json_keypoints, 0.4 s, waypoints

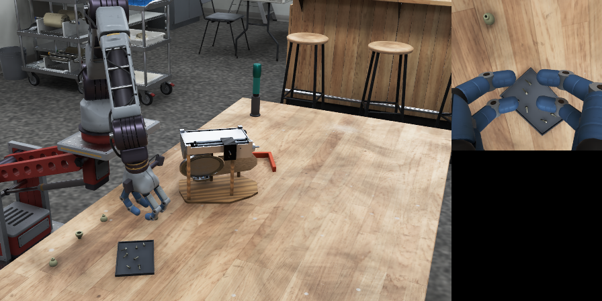R 706 -388 93, 3 20 -98, 98 -17 0, 22, tips 18 -19 131, 18 19 131, -18 19 131, -18 -19 131. Base. Camera 1390 -1455 825, -36 84 -40, 91 41 2
{"arm": {"points": [701.9, -412.1, 210.7, 684.7, -384.5, 93.2, 726.5, -391.9, 93.0], "thumb": [18.4, -19.3, 130.6], "index": [18.4, 19.1, 130.8], "middle": [-18.4, 19.1, 130.8], "ring": [-18.4, -18.6, 130.9]}, "base": [0.0, 0.0, 0.000]}

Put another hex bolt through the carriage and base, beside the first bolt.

{"arm": {"points": [673.3, -444.9, 161.7, 669.7, -416.2, 43.3, 702.0, -443.5, 43.3], "thumb": [18.4, -19.2, 130.6], "index": [18.4, 19.2, 130.7], "middle": [-18.4, 18.4, 130.7], "ring": [-18.4, -18.4, 130.8]}}
